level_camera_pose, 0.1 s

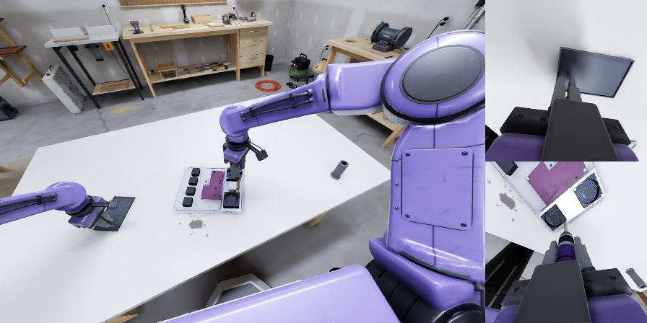R -16 460 362, 0 100 0, 45 0 90, 32. L -523 621 231, -7 100 0, 7 0 100, 9. Base. Camera 660, 0 75 66, 100 0 0
R496615340500600500545500590032 L369655308493600500507500600009 B500500500

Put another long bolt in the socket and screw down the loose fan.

R496616340500600500545500590000 L369655308493600500507500600010
